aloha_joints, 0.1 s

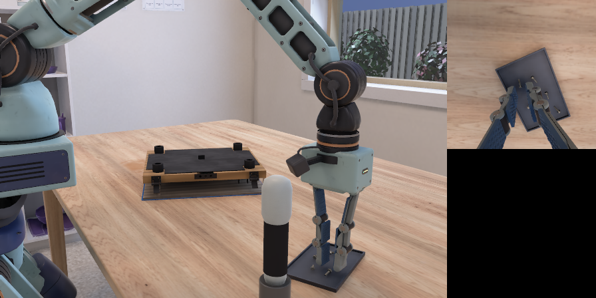R joints 30 53 -19 87 23 44 104, 440 -383 35, 0 0 -100, -29 96 0, 18. Torso joints 343. Base. Camera -43 -867 375, 48 84 -24, 87 -50 -1
[0.523, 0.933, -0.340, 1.515, 0.401, 0.765, 1.818, 0.13, 0.343, 0.000, 0.000, 0.000]

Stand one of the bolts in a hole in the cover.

[0.522, 0.941, -0.338, 1.508, 0.402, 0.765, 1.821, 0.08, 0.343, 0.000, 0.000, 0.000]
